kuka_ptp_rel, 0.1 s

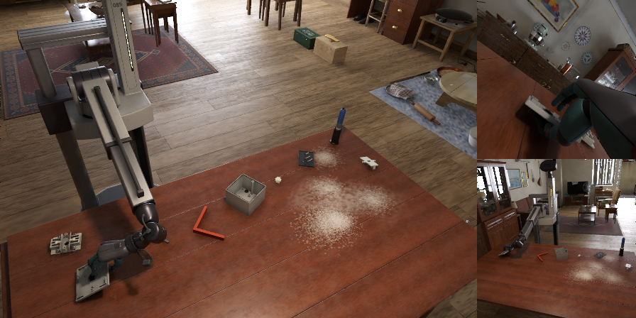R joints -1 71 234 -64 -93 112, 701 -180 825, -9 -49 -87, -16 -85 50, 34, tips 15 23 122, 24 73 123, 6 72 123, -9 31 78, -18 32 70. Torso joints 678. Base. Camera 1477 -110 1919, -65 38 -66, 48 88 3

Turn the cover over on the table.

PTP_REL {A1 0.78, A2 0.89, A3 -5.4, A4 1.56, A5 0.94, A6 -0.95}
GRIP(29.7)
SET_middle({middle_x 0.0, middle_y -0.9, middle_z 0.3})
SET_little({little_x 0.1, little_y 0.0, little_z -1.4})
